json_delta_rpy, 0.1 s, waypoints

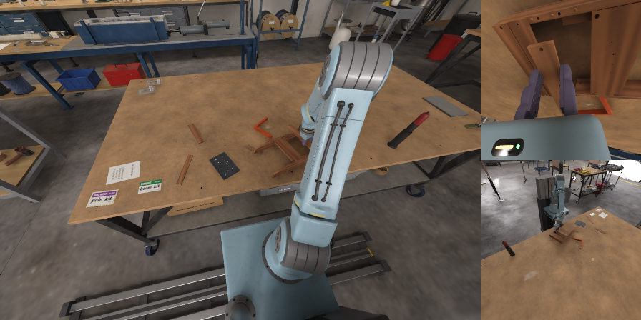R 491 -251 100, 6 -19 -98, -28 94 -20, 25. Base. Camera 13 170 675, 60 -12 -79, -20 -98 0

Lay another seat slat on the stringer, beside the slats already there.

{"arm": {"position": {"x": -9.9, "y": -12.6, "z": -21.2}, "rotation": {"roll": -0.6, "pitch": -0.1, "yaw": 0.6}, "grip": 0.22}, "base": {"forward": 0.0, "left": 0.1, "turn_left": 0.0}}
